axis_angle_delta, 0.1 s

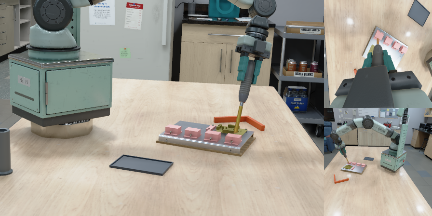R 428 381 205, 11 -34 -93, -42 -87 27, 31. Camera 1439 -890 502, -71 66 -24, 67 74 4

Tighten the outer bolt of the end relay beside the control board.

position: 0.0 -0.1 0.4; gripper: 0.0
